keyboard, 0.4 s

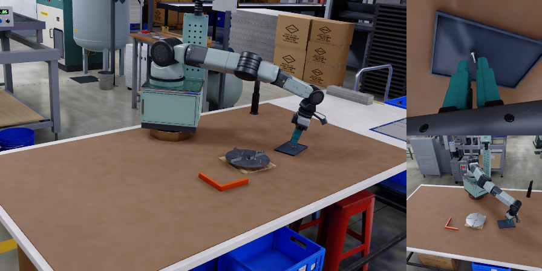R 458 703 1916, -23 97 3, -14 0 -99, 12. Camera 739, 2 35 94, 100 -7 0

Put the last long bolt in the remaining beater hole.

> f2
